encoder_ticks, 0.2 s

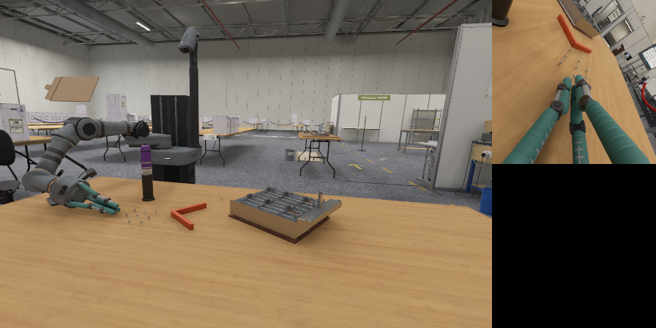R joints 14 -7 79 65 45 98 -84, 665 190 784, 0 96 -27, 0 27 96, 10. Torso joints 632. Base. Camera 1300 749 1086, -96 -18 -19, -19 98 2
2206,1972,2947,2787,2562,3162,1094,10,632,0,0,2048

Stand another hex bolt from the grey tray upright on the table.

2205,1973,2951,2781,2562,3161,1094,9,632,0,0,2048
